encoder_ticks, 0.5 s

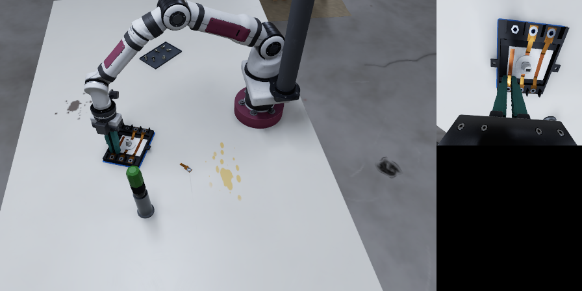R joints -11 56 76 -6 53 -78, 489 118 783, 2 12 -99, -93 37 2, 7. Camera 275 837 1661, -10 -61 -78, -99 15 1
1926,2688,2917,1983,2653,1162,7

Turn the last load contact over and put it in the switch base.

1926,2688,2917,1983,2653,1162,22
